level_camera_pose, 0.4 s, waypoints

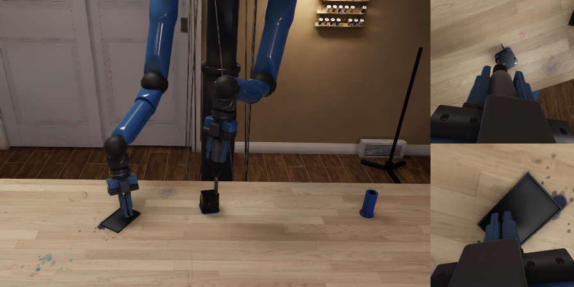R -270 858 1075, 17 93 -34, -90 0 -43, 7. L 21 658 1119, -11 97 -19, -88 -1 47, 37. Base. Camera 877, 1 48 88, 100 -3 0
R433715519517593466410500457007 L505664530489597481412499547037 B500500500

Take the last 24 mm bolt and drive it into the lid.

R432715518509598484410501457009 L505666530489597481412499548000
